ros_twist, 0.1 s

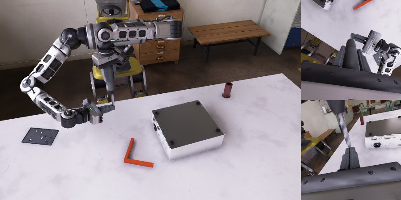R 362 -88 903, -34 92 -18, 94 35 0, 2. L 359 -79 1072, 0 1 -100, 42 -91 -1, 30. Base. Camera 1271 -139 1710, -74 19 -65, 25 97 0

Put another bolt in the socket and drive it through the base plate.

right_twist: {linear: {x: 0.000, y: 0.000, z: 0.000}, angular: {x: 0.00, y: 0.00, z: 0.00}}
right_gripper: {position: 0.000}
left_twist: {linear: {x: 0.000, y: 0.000, z: 0.000}, angular: {x: 0.00, y: 0.00, z: 0.00}}
left_gripper: {position: 0.000}
cmd_vel: {linear: {x: 0.000, y: 0.000}, angular: {z: 0.00}}
